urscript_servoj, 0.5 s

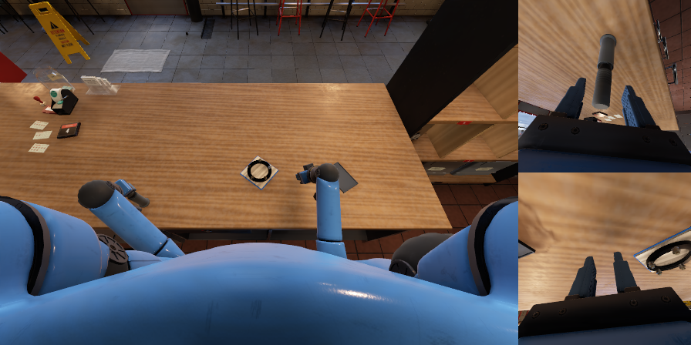R joints 3 -7 110 10 -79 -23, 485 -198 79, 42 16 -89, -34 94 0, 30. L joints 47 -6 130 0 -95 0, 349 506 192, 34 37 -87, -73 68 0, 58. Torso joints 699. Base. Head 0 62. Camera 95 0 846, 47 0 -88, 0 -100 0
servoj([0.0547, -0.1162, 1.9265, 0.1826, -1.3843, -0.3977]) # right
rq_move(174) # right
servoj([0.8217, -0.0961, 2.2610, -0.0006, -1.6495, -0.0034]) # left
rq_move(97) # left
set_torso([0.699])
set_base([0.000, 0.000, 0.0000])
set_head([0.0007, 1.0831])

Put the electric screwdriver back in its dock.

halt
